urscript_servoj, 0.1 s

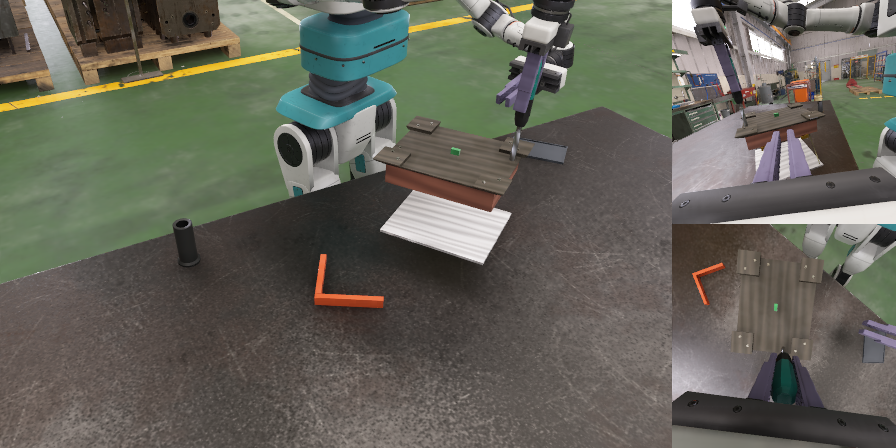R joints 99 10 -88 49 -84 103 -152, 576 -107 315, -8 -2 -100, -21 98 0, 27. L joints 26 42 -35 90 -51 65 -85, 448 70 222, -1 -99 -14, -100 1 0, 13. Torso joints 408. Base. Camera 1045 -1125 802, -56 58 -59, 72 69 0
servoj([1.7354, 0.1699, -1.5302, 0.8469, -1.4594, 1.8018, -2.6572]) # right
rq_move(202) # right
servoj([0.4604, 0.7252, -0.6077, 1.5636, -0.8974, 1.1427, -1.4827]) # left
rq_move(230) # left
set_torso([0.408])
set_base([0.000, 0.000, 0.0000])

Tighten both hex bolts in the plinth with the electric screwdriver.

servoj([1.7386, 0.1754, -1.5278, 0.8549, -1.4605, 1.7969, -2.6545]) # right
rq_move(255) # right
set_base([0.000, 0.000, -0.0004])
